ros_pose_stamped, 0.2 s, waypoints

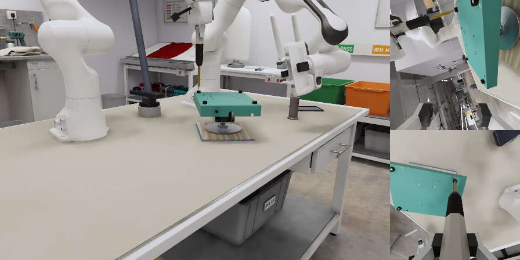R 258 33 356, 5 8 -100, -83 56 0, 28. L 537 176 225, -55 -82 -14, 32 -6 -95, 55. Camera 1067 -962 345, -61 74 -28, 77 64 2
right_pose: {position: {x: 0.2581, y: 0.0334, z: 0.3564}, orientation: {x: -0.470, y: 0.882, z: 0.022, w: 0.040}}
right_gripper: {position: 0.0279}
left_pose: {position: {x: 0.5374, y: 0.1758, z: 0.2250}, orientation: {x: -0.326, y: -0.680, z: 0.650, w: 0.094}}
left_gripper: {position: 0.0549}

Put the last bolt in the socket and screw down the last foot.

right_pose: {position: {x: 0.2583, y: 0.0336, z: 0.3576}, orientation: {x: -0.470, y: 0.882, z: 0.022, w: 0.039}}
right_gripper: {position: 0.0001}
left_pose: {position: {x: 0.5373, y: 0.1759, z: 0.2300}, orientation: {x: -0.376, y: -0.653, z: 0.656, w: 0.041}}
